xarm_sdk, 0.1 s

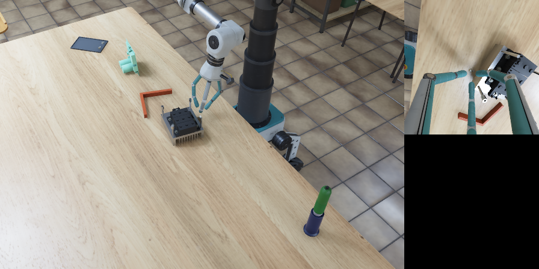R 438 190 53, 22 -4 -97, 96 -18 23, 25, tips 0 -20 200, 16 9 200, -16 9 200. Base. Camera 1095 1188 1141, -38 -58 -72, -84 54 1
arm.set_servo_cartesian([438.5, 189.5, 53.5, 166.8, 0.1, 79.3])
arm.set_gripper_position(119)
arm.move_thumb(0.0, -19.7, 199.8)
arm.move_index(15.6, 8.6, 199.5)
arm.move_middle(-15.9, 9.4, 199.7)
base.move(0.0, 0.0, 0.0)

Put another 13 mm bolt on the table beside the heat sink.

arm.set_servo_cartesian([439.7, 179.5, 103.0, 167.2, 0.0, 77.3])
arm.set_gripper_position(116)
arm.move_thumb(0.0, -18.6, 199.4)
arm.move_index(15.7, 8.7, 199.6)
arm.move_middle(-15.8, 9.4, 199.8)
base.move(0.0, 0.2, 0.0)
